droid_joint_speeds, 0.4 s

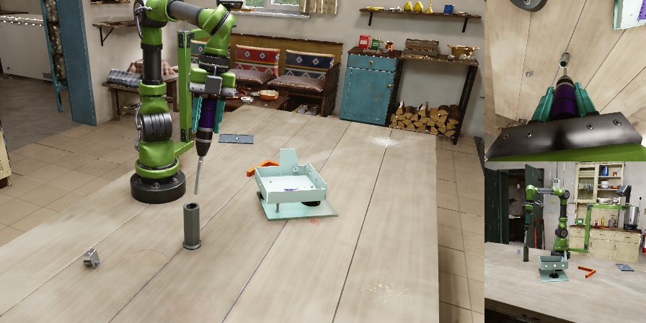R joints 41 -5 13 100 -40 103 -2, 263 -170 1074, -7 -15 -99, 83 55 -14, 37. Camera 668 -895 1361, -36 84 -41, 91 41 4

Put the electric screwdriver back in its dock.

[0.14, 0.01, -0.27, 0.11, 0.34, -0.11, -0.48, 0.71]
